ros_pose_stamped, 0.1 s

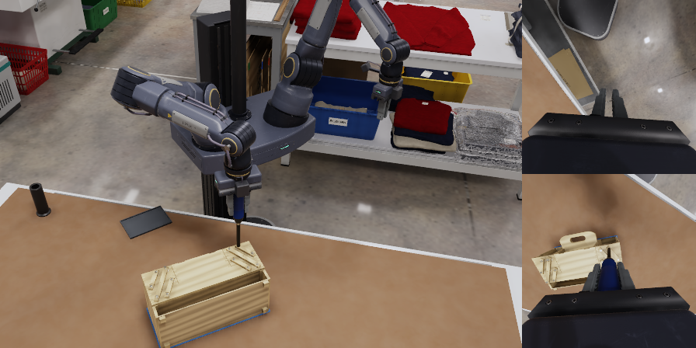R 478 -302 293, -1 0 -100, 23 97 -1, 30. L 345 330 312, 0 -1 -100, -26 97 -1, 11. Base. Camera 1339 -799 1186, -66 43 -62, 54 84 2
right_pose: {position: {x: 0.4778, y: -0.3022, z: 0.2927}, orientation: {x: -0.118, y: -0.993, z: 0.002, w: 0.003}}
right_gripper: {position: 0.0297}
left_pose: {position: {x: 0.3447, y: 0.3303, z: 0.3123}, orientation: {x: 0.132, y: -0.991, z: 0.005, w: 0.003}}
left_gripper: {position: 0.0111}
base: {forward: 0.0000, left: 0.0000, turn_left: 0.000}

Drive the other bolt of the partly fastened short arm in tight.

right_pose: {position: {x: 0.4777, y: -0.3028, z: 0.2879}, orientation: {x: -0.119, y: -0.993, z: 0.002, w: 0.003}}
right_gripper: {position: 0.0004}
left_pose: {position: {x: 0.3446, y: 0.3300, z: 0.3124}, orientation: {x: 0.132, y: -0.991, z: 0.005, w: 0.003}}
